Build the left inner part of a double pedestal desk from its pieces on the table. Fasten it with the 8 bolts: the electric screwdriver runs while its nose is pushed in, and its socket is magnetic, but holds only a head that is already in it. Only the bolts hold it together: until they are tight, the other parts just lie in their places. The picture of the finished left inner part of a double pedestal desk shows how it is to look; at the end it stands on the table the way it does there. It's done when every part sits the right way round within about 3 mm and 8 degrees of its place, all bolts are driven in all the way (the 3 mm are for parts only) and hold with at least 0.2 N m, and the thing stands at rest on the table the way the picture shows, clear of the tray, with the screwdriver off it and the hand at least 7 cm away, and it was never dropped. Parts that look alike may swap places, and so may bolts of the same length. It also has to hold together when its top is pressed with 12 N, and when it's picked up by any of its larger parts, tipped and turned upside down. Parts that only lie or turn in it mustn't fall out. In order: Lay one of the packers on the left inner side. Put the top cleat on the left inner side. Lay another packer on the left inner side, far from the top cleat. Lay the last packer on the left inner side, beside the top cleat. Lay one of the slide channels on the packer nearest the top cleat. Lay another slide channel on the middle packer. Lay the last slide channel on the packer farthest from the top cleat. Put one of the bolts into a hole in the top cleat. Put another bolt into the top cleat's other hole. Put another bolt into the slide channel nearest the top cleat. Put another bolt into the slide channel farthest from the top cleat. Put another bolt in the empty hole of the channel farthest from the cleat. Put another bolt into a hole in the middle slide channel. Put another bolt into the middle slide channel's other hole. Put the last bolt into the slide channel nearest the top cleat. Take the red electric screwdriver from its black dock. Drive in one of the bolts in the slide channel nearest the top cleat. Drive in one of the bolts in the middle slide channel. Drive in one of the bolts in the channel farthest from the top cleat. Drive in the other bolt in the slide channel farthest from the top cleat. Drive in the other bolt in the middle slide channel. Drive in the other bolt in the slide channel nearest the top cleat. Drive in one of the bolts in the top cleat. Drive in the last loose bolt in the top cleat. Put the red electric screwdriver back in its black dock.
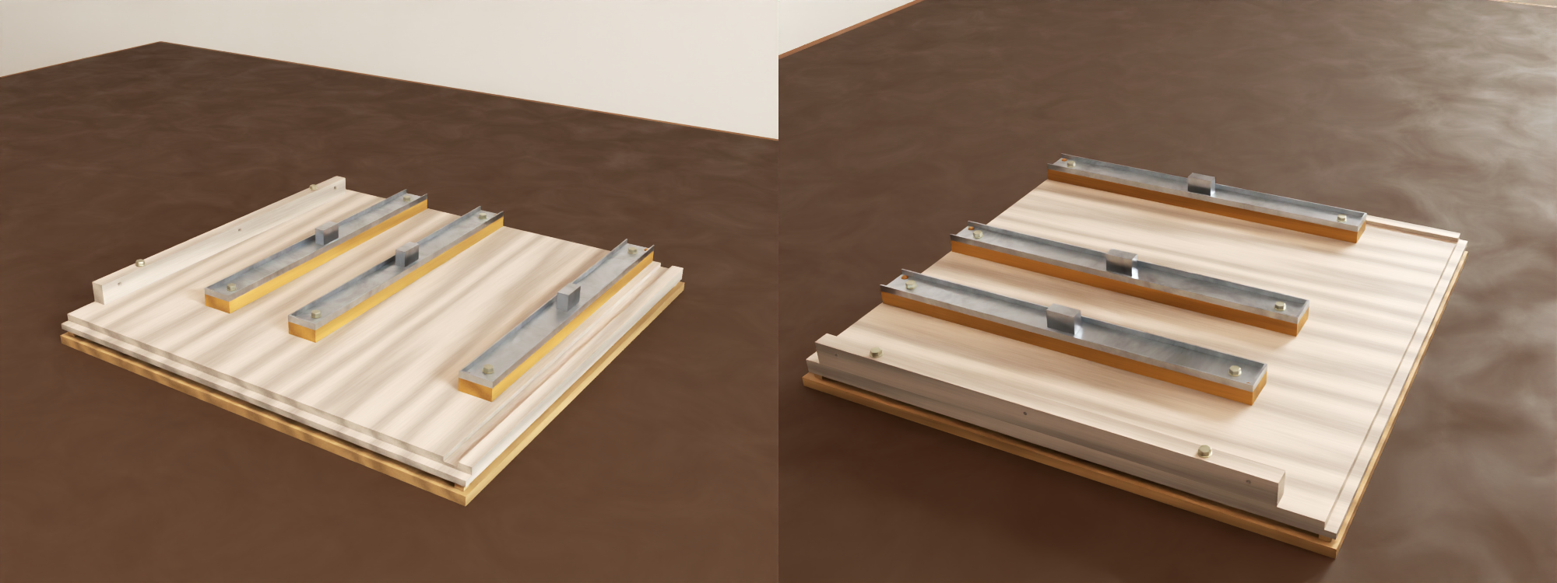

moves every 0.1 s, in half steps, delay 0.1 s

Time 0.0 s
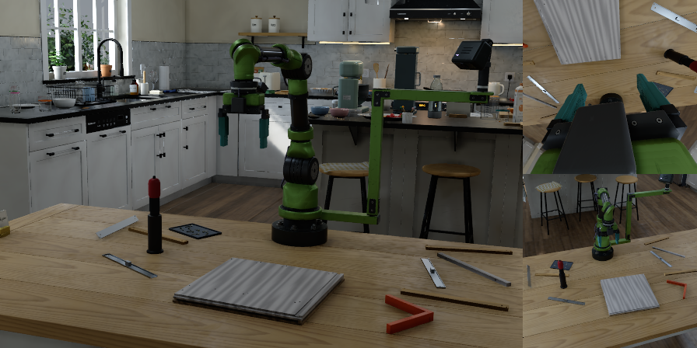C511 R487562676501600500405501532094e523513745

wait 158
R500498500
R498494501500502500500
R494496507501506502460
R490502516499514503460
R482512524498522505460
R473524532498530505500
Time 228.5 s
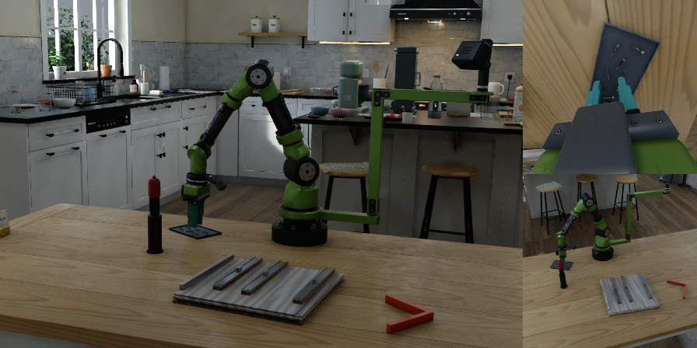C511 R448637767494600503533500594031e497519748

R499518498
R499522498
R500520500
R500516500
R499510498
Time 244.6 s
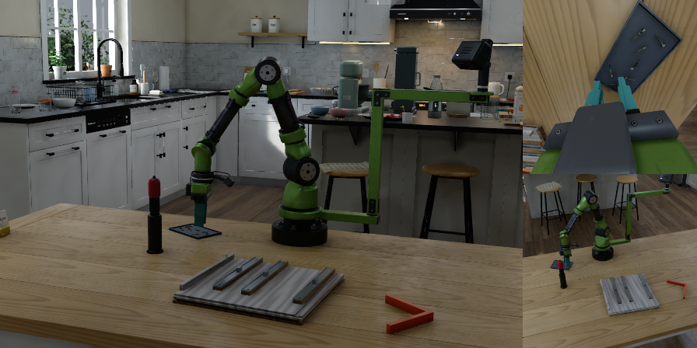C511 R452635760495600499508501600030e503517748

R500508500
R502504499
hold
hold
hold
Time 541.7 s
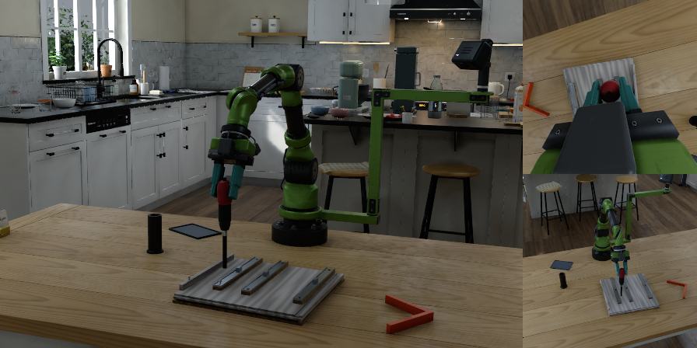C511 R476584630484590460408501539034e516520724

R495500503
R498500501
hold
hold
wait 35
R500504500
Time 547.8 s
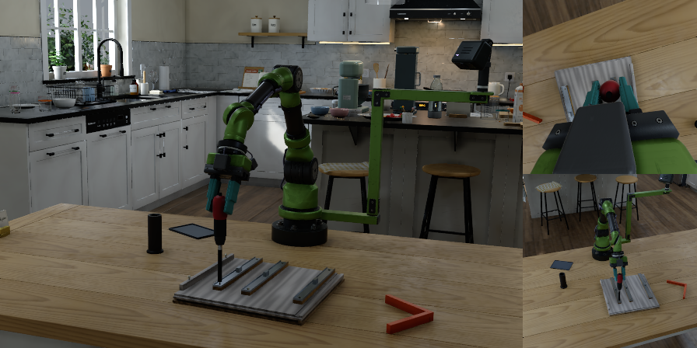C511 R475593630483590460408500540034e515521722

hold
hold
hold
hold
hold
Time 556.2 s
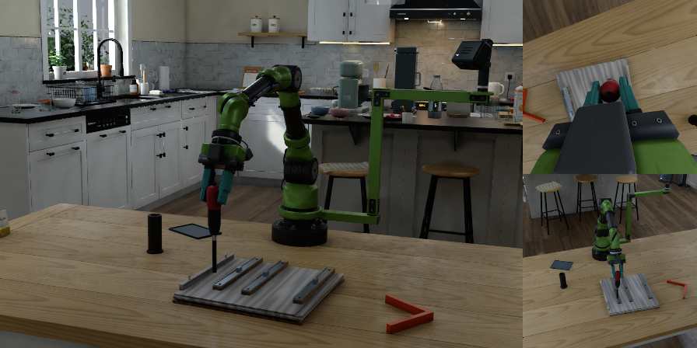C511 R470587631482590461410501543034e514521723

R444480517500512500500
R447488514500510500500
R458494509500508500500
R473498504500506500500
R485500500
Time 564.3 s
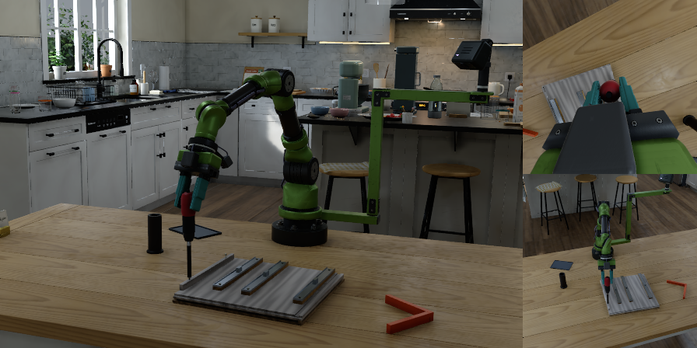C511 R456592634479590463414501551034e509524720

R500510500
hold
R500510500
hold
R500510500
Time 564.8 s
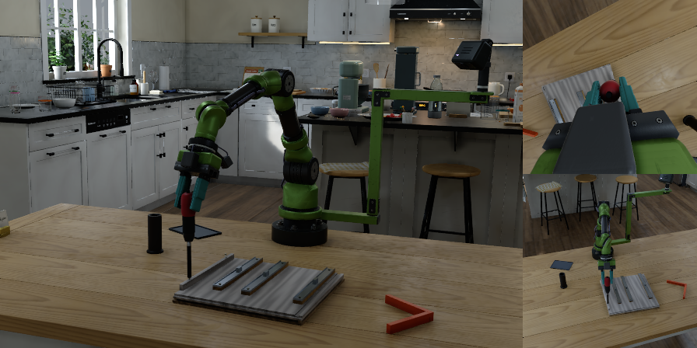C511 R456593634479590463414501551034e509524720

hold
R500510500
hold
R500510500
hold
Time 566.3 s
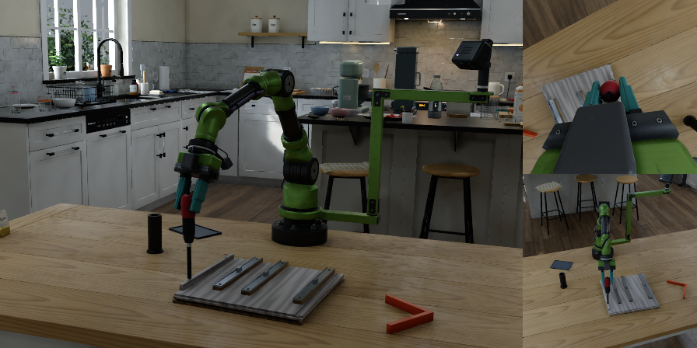C511 R456593634479590463414501551034e509524720

hold
hold
hold
hold
hold
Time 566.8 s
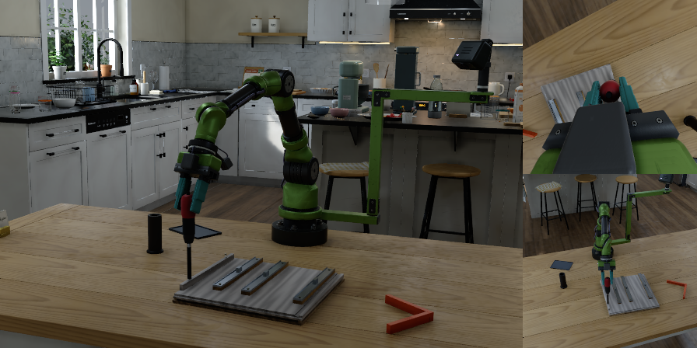C511 R456594634479590463414501551034e509524720

hold
hold
hold
R500514500
hold
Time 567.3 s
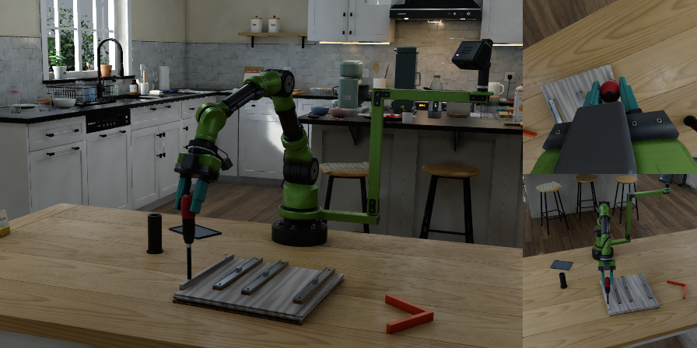C511 R456594634479590463414501551034e509524720

hold
hold
hold
R500514500
hold
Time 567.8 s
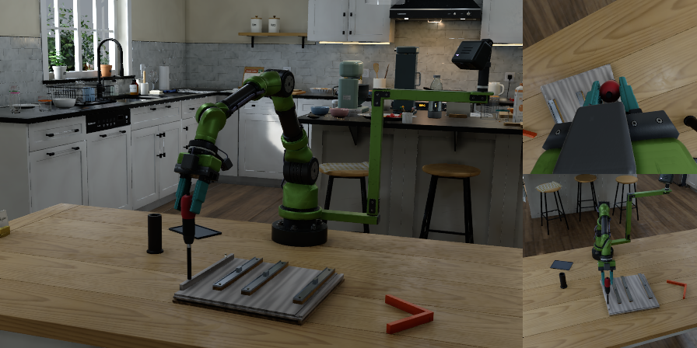C511 R456594634479590463414501551034e509524720

R500514500
hold
R500514500
hold
R500516500
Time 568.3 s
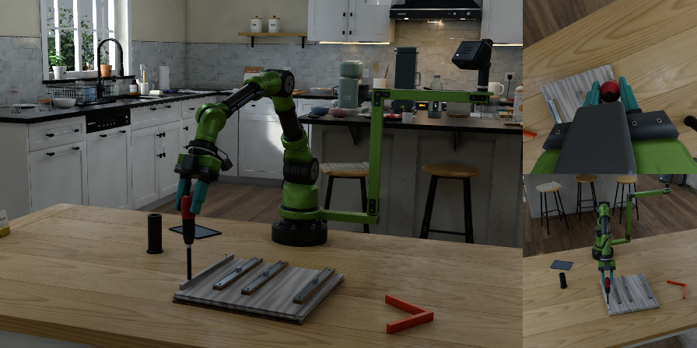C511 R456594634479590463414501551034e509524719

R500514500500502500500
hold
hold
R500516500
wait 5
R500514500
R500506500
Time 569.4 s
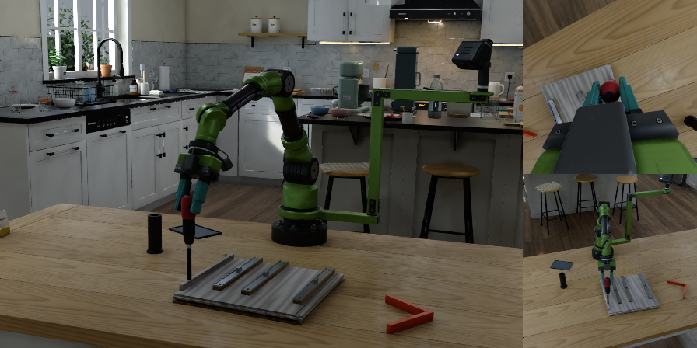C511 R456594634478590463414501551034e509524719

R500498500
R500490500
R500486500
R500486500
hold
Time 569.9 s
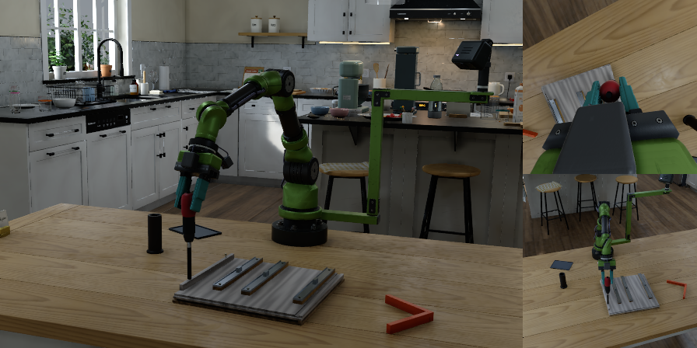C511 R456592634478590463414501551034e509524720

hold
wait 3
R500496500
R498492501
R500486504
R505480511
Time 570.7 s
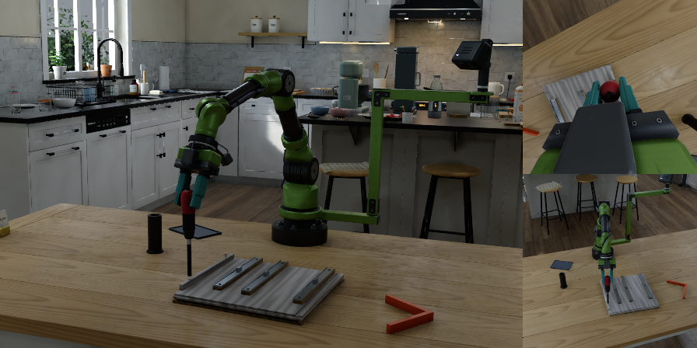C511 R456591634479590463414501552034e509524720

R510476522500502500500
R512474536
R517474550500502500500
R525478563
R531482572500504500500
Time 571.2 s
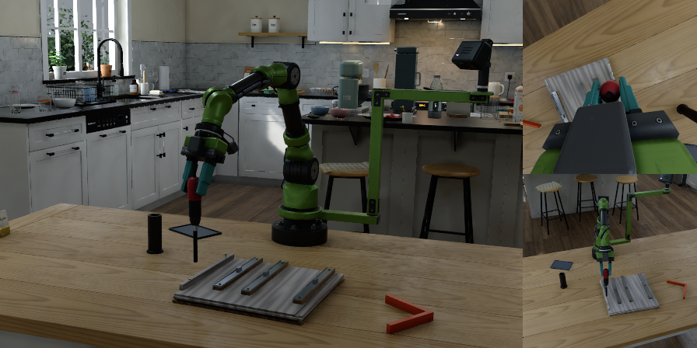C511 R461584646478590463415501553034e515517731

R535484574
R536488578502504499500
R535492581502504499500
R532496578
R529500572500502500500
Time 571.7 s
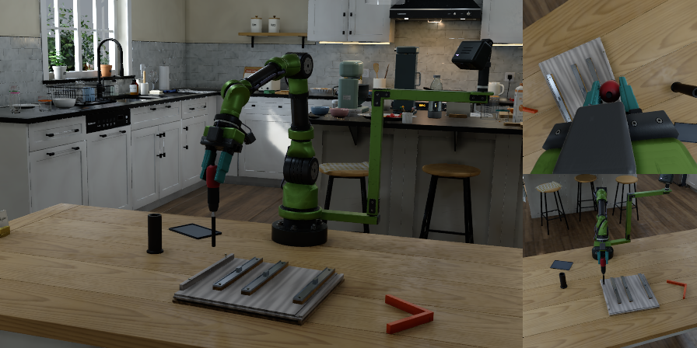C511 R470581667477590464417501556034e525512751

R527504562500504500500
R520506548
R513506533
R507504519
R504504509
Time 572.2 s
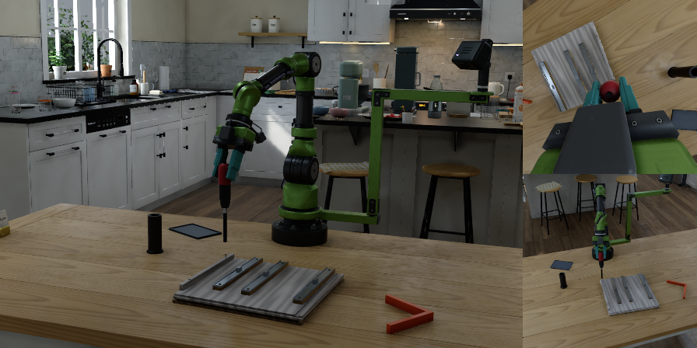C511 R475583678476590464418501557034e531512762

hold
hold
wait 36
R500506500
R501520502
R501528502
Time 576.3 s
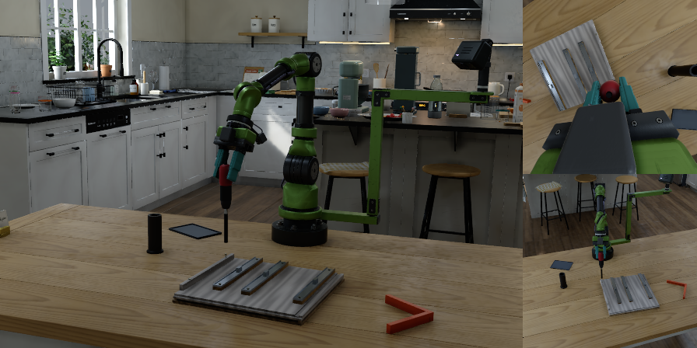C511 R475584679476590464418501557034e531512762

R499524503
R499518503
R500514500
R500510500
R500506500
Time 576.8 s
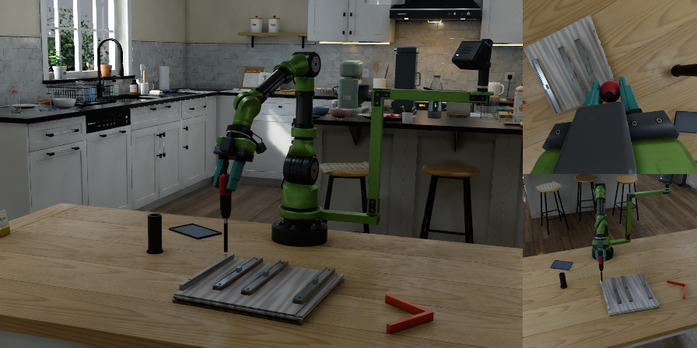C511 R475590679476590464418501557034e530512760

R500504500
R501504502
R501506502
hold
R501508502
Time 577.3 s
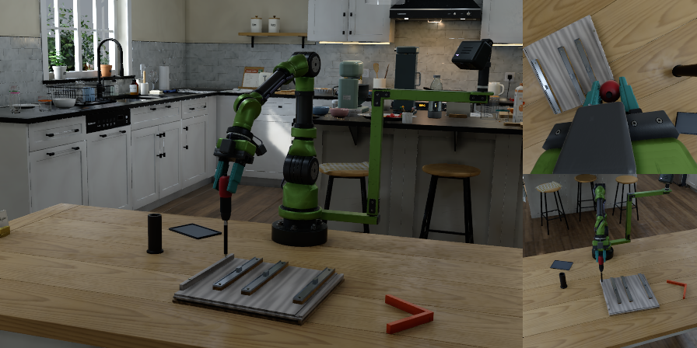C511 R475591679476590464418501557034e530512761

hold
R501508502
R500508500
R500508500503502501500
R501508502
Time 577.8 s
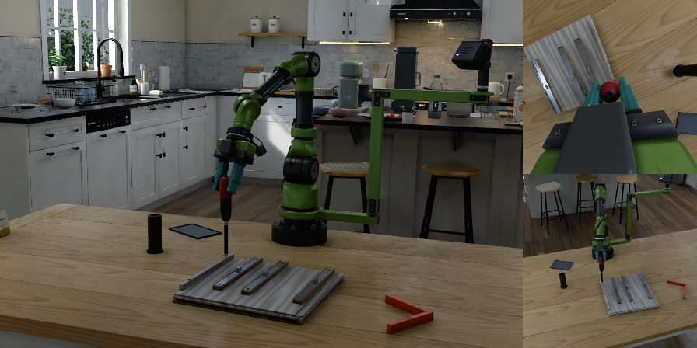C511 R475591679476590464418501557034e530512760

R501508502
hold
hold
hold
hold
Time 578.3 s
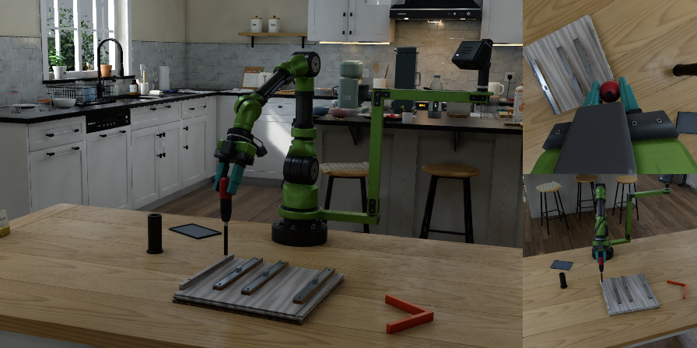C511 R475592679475590464418501558034e530512760

hold
hold
hold
R500508500
R500510500
hold
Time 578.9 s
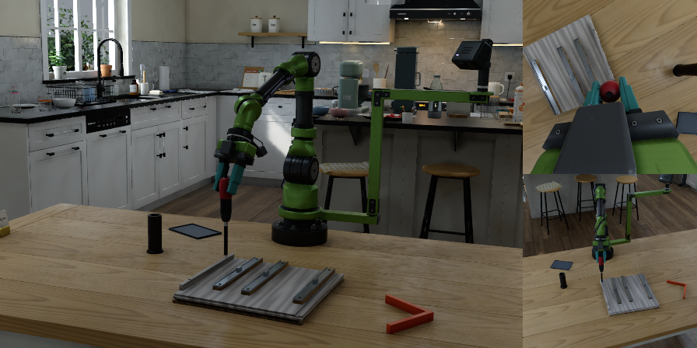C511 R475592679476590464418501558034e530512760

R500508500
hold
R502510499
hold
hold
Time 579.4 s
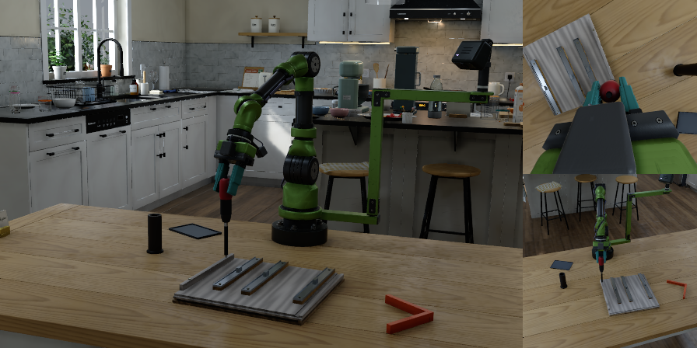C511 R475592679475590465418501558034e529512760

R501506502
hold
R500508500
hold
hold
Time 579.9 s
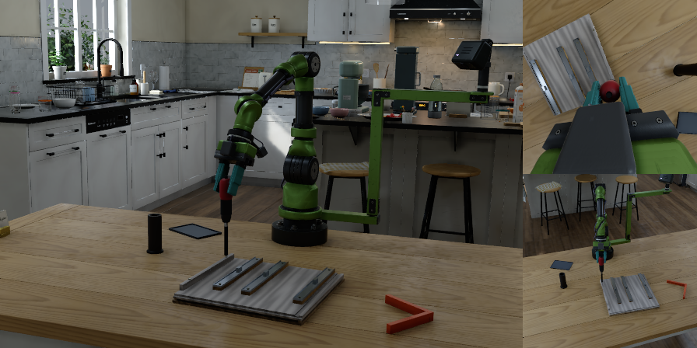C511 R475592679475590465418500558034e529512759

R503508501
hold
hold
R500508500
hold
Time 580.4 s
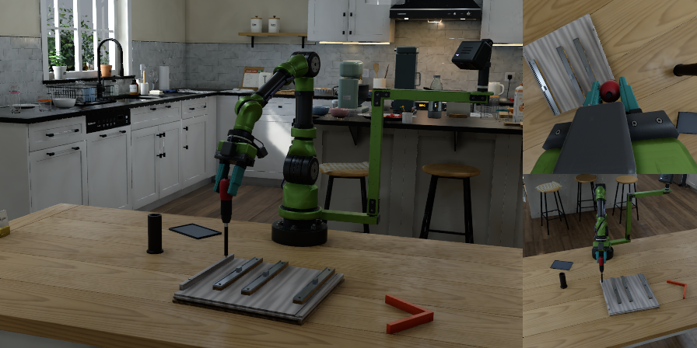C511 R475592679475590465418500558034e529512760

hold
hold
hold
R501508502
R501510502
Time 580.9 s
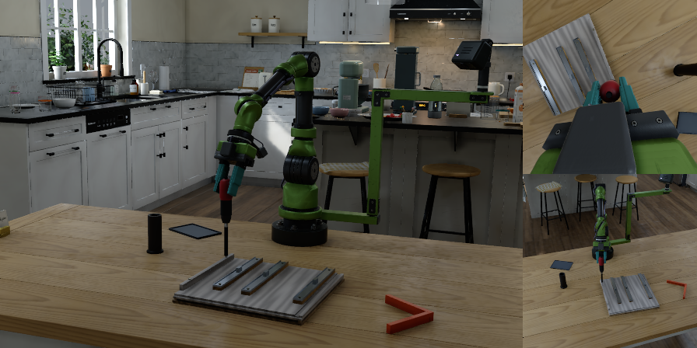C511 R475593679475590465418500558034e529512759

hold
R500510500
hold
R501510502
hold
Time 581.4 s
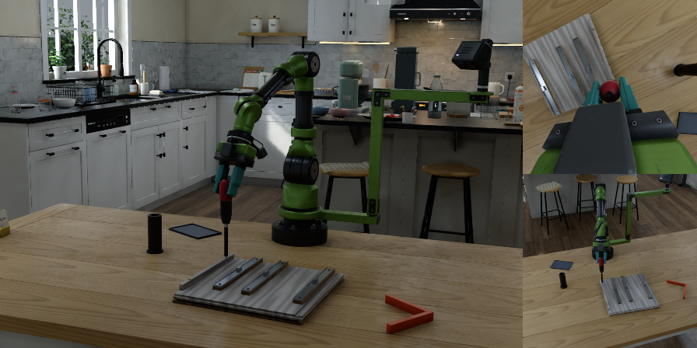C511 R475593679475590465418500558034e529512759

hold
R500510500
hold
hold
hold
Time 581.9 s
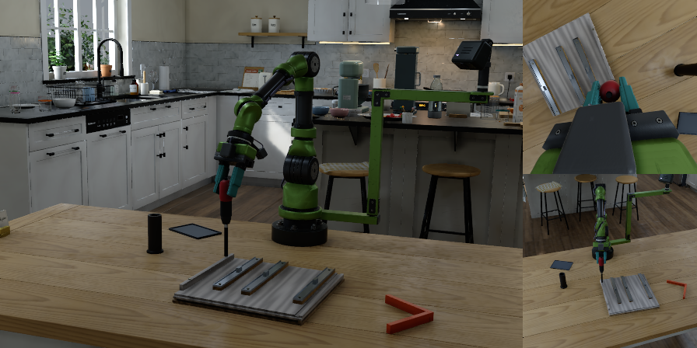C511 R475593679475590465418500558034e529512759

R501510502
hold
hold
hold
hold
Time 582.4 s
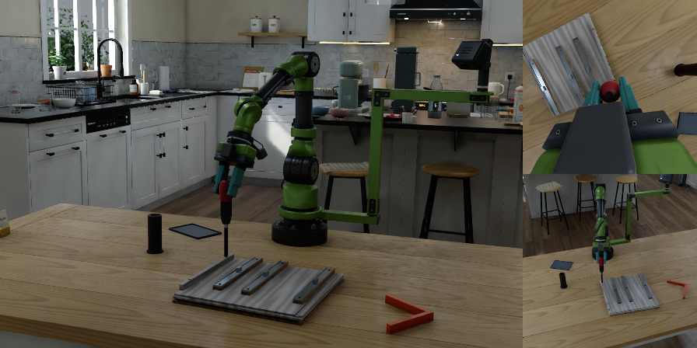C511 R475593679475590464418500558034e529512759

R502510499
hold
hold
hold
R501510502
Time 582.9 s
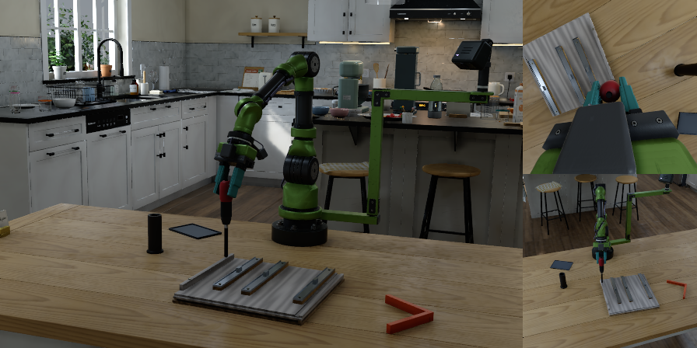C511 R475594679475590465418500558034e529512759

hold
hold
hold
hold
hold
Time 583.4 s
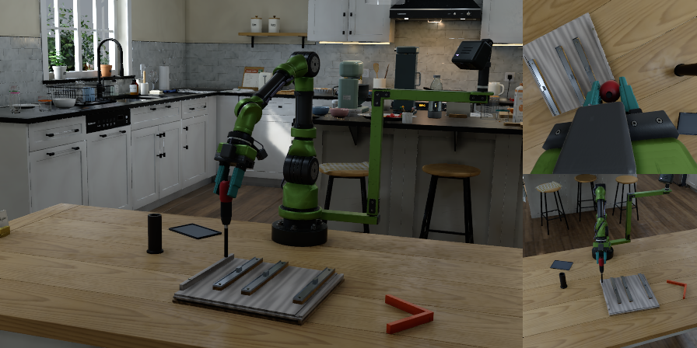C511 R475594679475590465418500558034e529512759

hold
hold
hold
R500510500
hold
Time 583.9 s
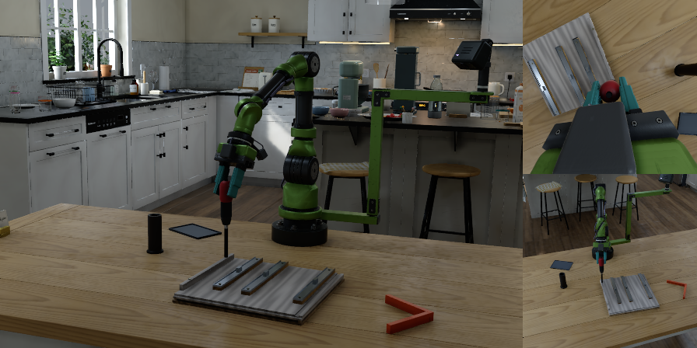C511 R475594679475590465418500558034e529512759

hold
hold
hold
hold
R501506502
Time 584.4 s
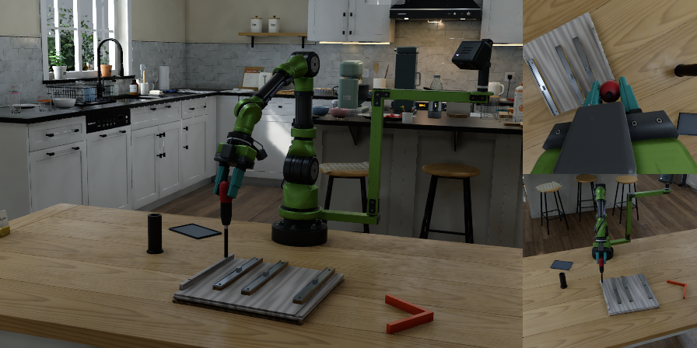C511 R475594679475590465418500558034e529512759

R501498502
R500492500
R500486500
R500480500
R500482500
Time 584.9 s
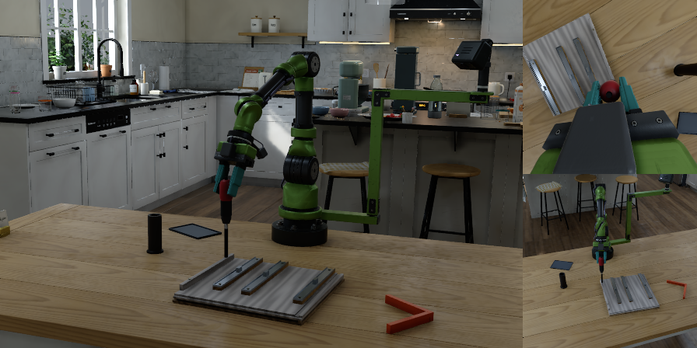C511 R475592679475590465418500558034e530512760

hold
hold
hold
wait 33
R501494502
R501486502
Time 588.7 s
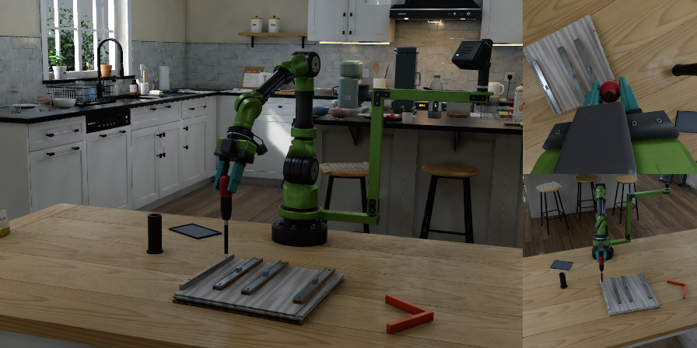C511 R475591679475590465418500558034e530512760

R495474504500502500500
R490460507500506500500
R481444511500514500500
R473434517500520500500
R464432523500526500500
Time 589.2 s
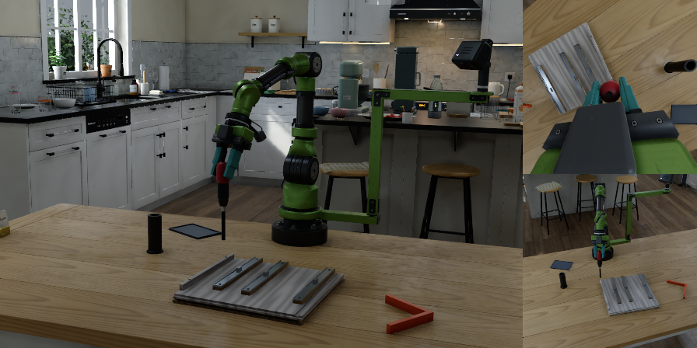C511 R471578681473591468424500565034e531512763

R456436529500534500500
R451450536498540501500
R446464541498542501500
R443476544500546500500
R440488546500550500500
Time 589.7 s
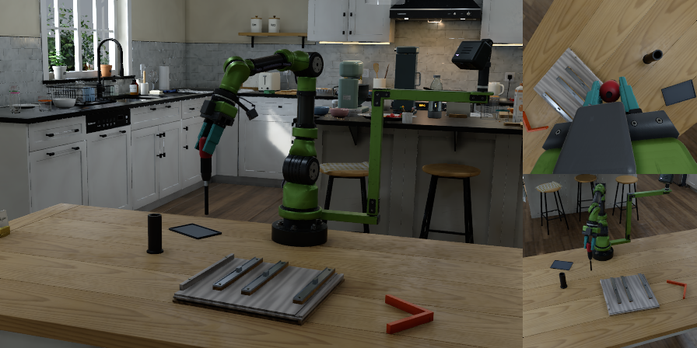C511 R459566690464590478449501586034e532512762

R439494548501550502500
R438496551501550502500
R440498550500550500500
R442500547500550500500
R440502546500550500500
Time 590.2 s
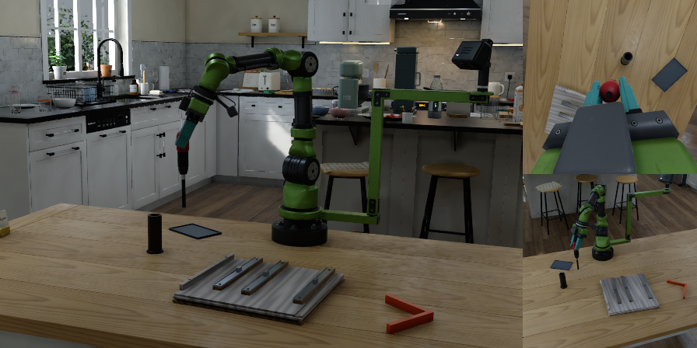C511 R443565704458591498495500600034e527512756

R438504547500550500500
R440504546500548500500
R445502543500544500500
R457506535501534502500
R468512526501526502500
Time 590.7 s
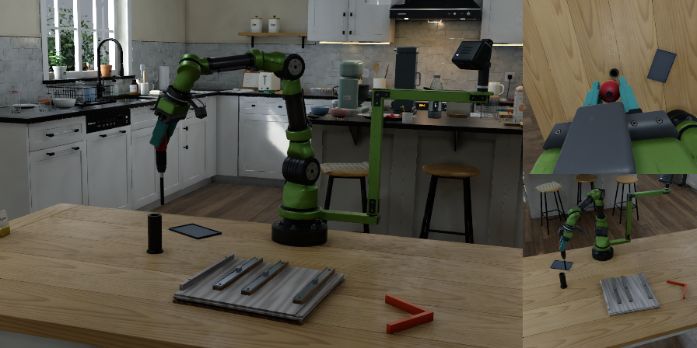C511 R427567716461591517539500592034e517513747

R483516515500516500500
R493518508500508500500
R497514504
R500510500
R502504499
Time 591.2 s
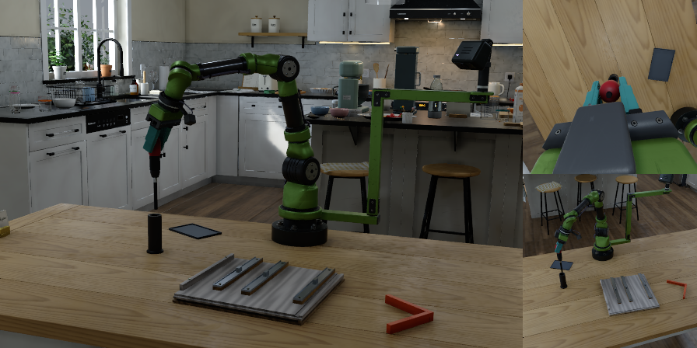C511 R423571719463590521549500587034e513514744

hold
hold
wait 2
R499502498
R496508497
R496518497
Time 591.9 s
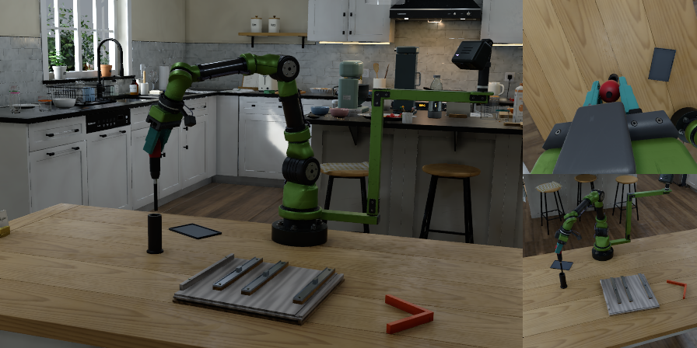C511 R423572719463590521549500587034e513514744

R499526498
R500536500
R500546500
R500556500
R500562500
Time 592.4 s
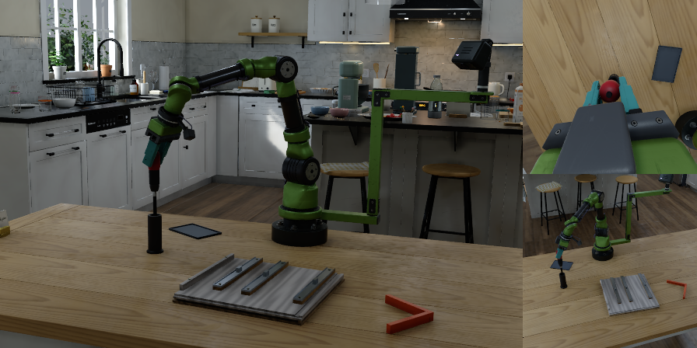C511 R423584719463590521549500587034e512515742

R500560500
R503550501
R502538499
R500530500
R500522500
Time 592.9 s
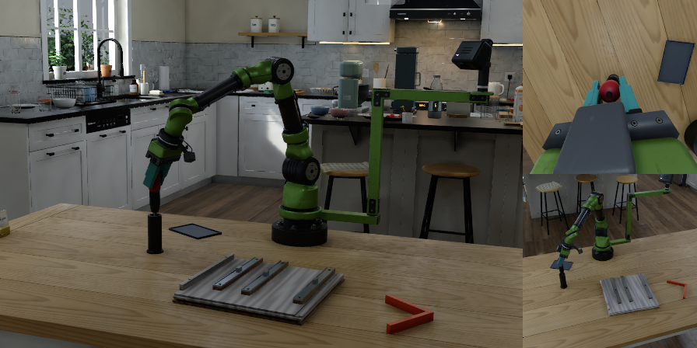C511 R423597719463590521549500587034e509516740

R500516500
R502510499
R502504499
R502502499
hold
